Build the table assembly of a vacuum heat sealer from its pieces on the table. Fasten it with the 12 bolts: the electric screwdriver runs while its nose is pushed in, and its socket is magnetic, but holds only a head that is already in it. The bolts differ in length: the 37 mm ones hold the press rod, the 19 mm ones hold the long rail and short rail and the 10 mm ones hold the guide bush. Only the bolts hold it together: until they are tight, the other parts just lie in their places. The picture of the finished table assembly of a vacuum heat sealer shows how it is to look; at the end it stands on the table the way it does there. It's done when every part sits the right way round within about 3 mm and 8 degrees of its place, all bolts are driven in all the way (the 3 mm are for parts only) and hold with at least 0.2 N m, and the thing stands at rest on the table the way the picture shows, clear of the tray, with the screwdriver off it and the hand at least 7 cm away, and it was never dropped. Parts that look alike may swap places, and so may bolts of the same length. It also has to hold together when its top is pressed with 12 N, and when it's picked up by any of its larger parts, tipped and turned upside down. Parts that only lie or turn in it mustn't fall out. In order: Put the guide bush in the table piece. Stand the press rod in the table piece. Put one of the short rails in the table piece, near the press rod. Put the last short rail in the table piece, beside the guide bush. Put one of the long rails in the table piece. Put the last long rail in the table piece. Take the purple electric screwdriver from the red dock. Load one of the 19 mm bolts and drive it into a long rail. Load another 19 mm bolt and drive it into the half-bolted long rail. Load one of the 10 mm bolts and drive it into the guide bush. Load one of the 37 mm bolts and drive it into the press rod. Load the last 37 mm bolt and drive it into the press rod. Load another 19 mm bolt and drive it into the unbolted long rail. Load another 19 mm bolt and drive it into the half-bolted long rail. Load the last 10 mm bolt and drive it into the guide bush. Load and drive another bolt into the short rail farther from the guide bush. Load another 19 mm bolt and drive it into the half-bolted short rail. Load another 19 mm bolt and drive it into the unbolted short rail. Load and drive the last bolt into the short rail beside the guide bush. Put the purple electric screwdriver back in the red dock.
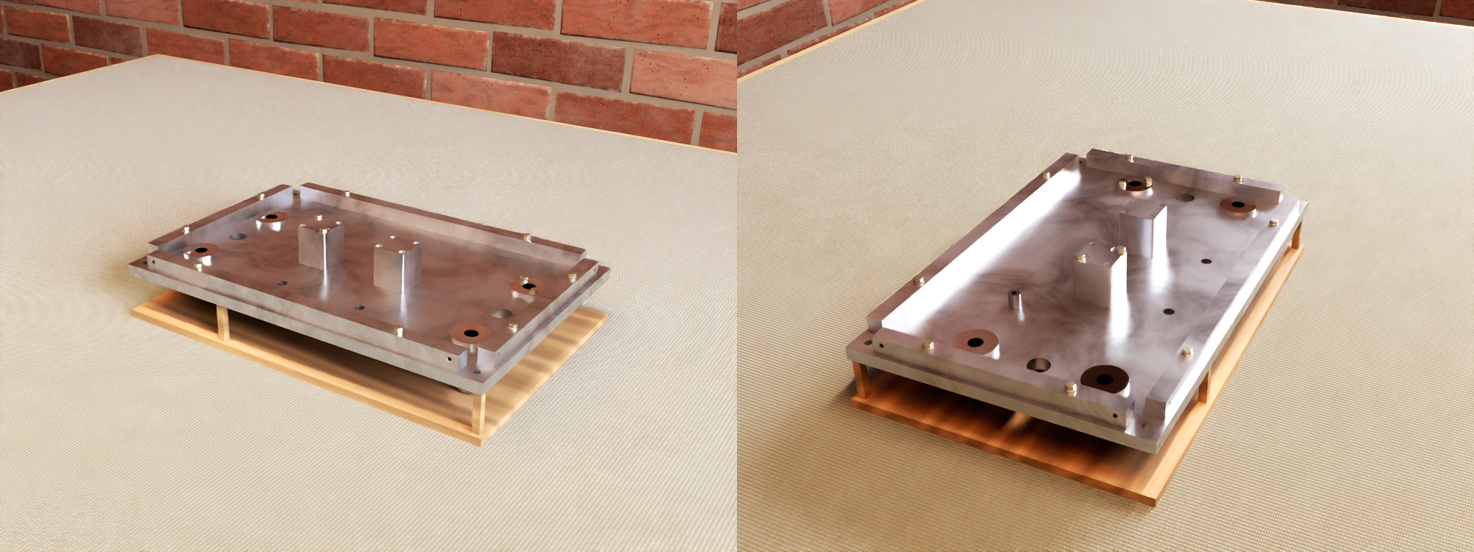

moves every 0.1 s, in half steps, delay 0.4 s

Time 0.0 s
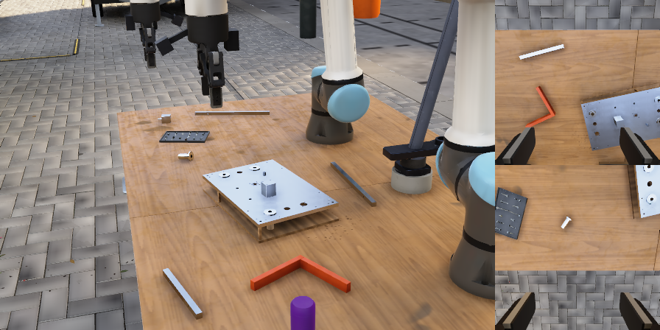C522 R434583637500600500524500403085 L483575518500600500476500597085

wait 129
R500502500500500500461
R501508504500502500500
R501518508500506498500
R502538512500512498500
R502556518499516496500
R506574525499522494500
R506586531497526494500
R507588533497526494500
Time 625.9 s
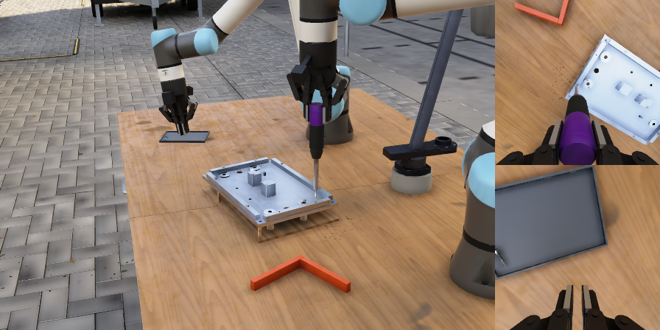C522 R447645681514598487592482465009 L536594545500600502414499552031

R486502512
R496500503503498504500
hold
hold
hold
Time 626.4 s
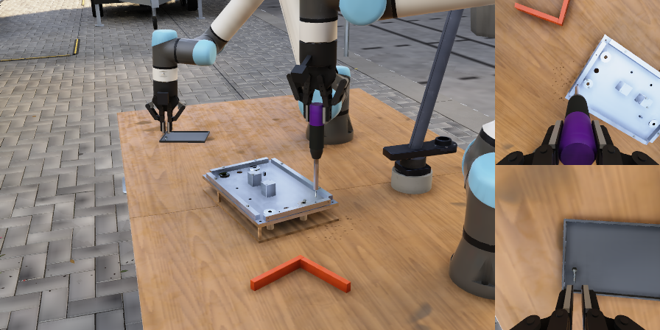C522 R432648694494600499600506495009 L536594545500600502414499552031

hold
hold
hold
hold
hold
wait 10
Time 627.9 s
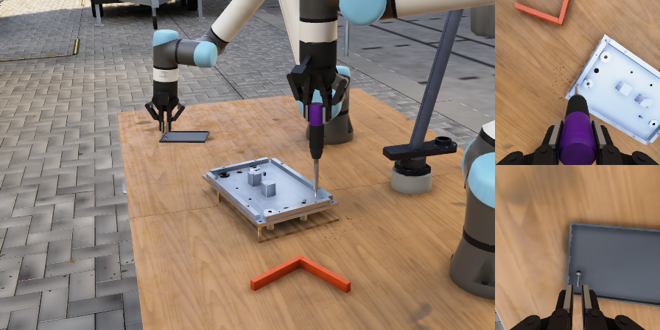C522 R430648695491600500600509498009 L536594545500600502414499552031

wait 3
R500502500 L500500500
R500506500500502500500 L500502500
R500508498 L500504502
R500508498500502500500 L500504502
R500508500500504500500 L500504500
R500510500 L500504498
R498508500500502500500 L500506500
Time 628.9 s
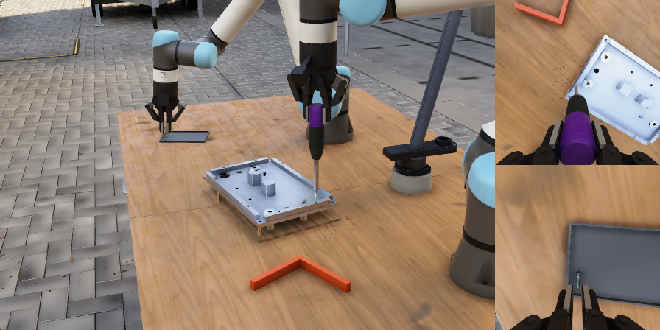C522 R430648695491600501600509497009 L536594545500600502414499552031

R498508500 L500506500
R500508500 L500506500
R500510500 L500506500
R500508500 L500506500
R500506500 L500506500
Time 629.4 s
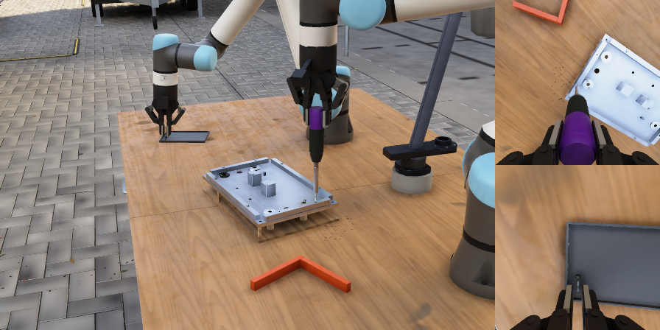C522 R430651695491600501599509494009 L536596546500600502414499552031

R502504500 L500506500
L498504500
R502502500 L498502500
R502502500 L500500498
R502502500
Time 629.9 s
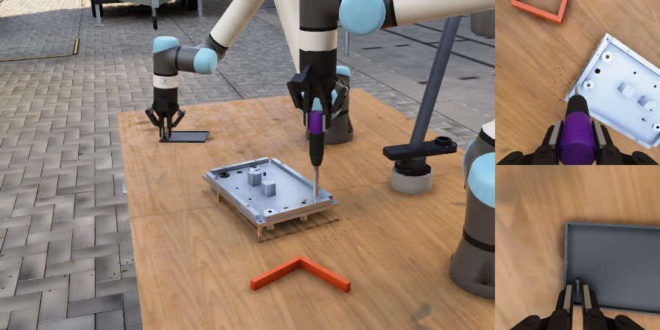C522 R430653695491600501599509494009 L536598545500600502414499552031

R502500500499500496500 L502498500
R502500500499500492500 L504498499
R502500500501500492500 L502498502
R502502500501500494500
R504502499 L500500502
